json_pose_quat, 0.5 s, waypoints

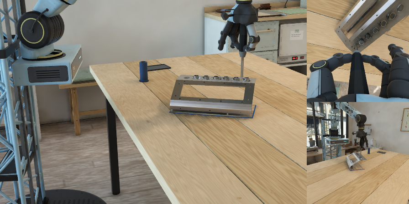R 811 11 233, 0 5 -100, -43 90 4, 21, tips 0 -26 158, 30 95 177, 0 19 160, -30 95 176. Camera 408 -1680 579, 3 95 -31, 100 -4 -3
{"arm": {"position": [0.811, 0.011, 0.233], "rotation": [0.004, -0.220, 0.975, 0.023], "gripper": 0.021, "thumb": [0.000, -0.026, 0.158], "index": [0.030, 0.095, 0.177], "middle": [0.000, 0.019, 0.160], "ring": [-0.030, 0.095, 0.176]}}

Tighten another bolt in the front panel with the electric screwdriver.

{"arm": {"position": [0.799, 0.013, 0.233], "rotation": [0.006, -0.220, 0.975, 0.019], "gripper": 0.007, "thumb": [0.000, -0.014, 0.152], "index": [0.030, 0.095, 0.176], "middle": [0.000, 0.000, 0.150]}}
